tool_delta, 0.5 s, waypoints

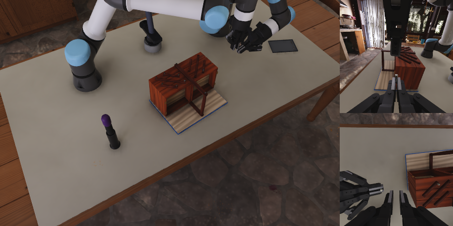R 291 841 920, -1 100 0, -87 -1 -50, 13. L 340 906 961, -80 28 -54, -57 -8 81, 2. Camera 1119, 0 83 55, 100 0 0

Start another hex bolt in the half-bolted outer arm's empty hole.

R500500500500500500500 L527495536491517511501
